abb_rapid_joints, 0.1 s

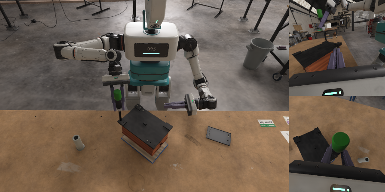R joints 106 53 -88 126 -111 80 -113, 511 -170 1073, 65 9 -76, 15 -99 0, 30. L joints 11 24 -1 103 -73 86 -66, 406 85 971, 0 -99 -10, -100 0 0, 2. Torso joints 350. Base. Camera 1087 -65 1767, -69 2 -72, 1 100 2
T_ROB_R: MoveAbsJ [105.9,52.7,-87.6,126.1,-110.8,79.8,-112.8], vmax, fine, tool0;
T_ROB_R: g_MoveTo 29.5;
T_ROB_L: MoveAbsJ [10.8,23.6,-0.9,103.3,-72.6,86.2,-66.5], vmax, fine, tool0;
T_ROB_L: g_MoveTo 1.6;
Set_torso [349.6];
Set_base [0.0,0.0,0.0];

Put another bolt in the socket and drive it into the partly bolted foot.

T_ROB_R: MoveAbsJ [107.8,51.4,-85.8,124.8,-107.6,81.2,-114.2], vmax, fine, tool0;
T_ROB_R: g_MoveTo 0.5;
T_ROB_L: MoveAbsJ [10.6,23.6,-0.9,103.5,-72.7,86.2,-66.9], vmax, fine, tool0;
T_ROB_L: g_MoveTo 0.0;
Set_base [0.0,-0.2,0.0];
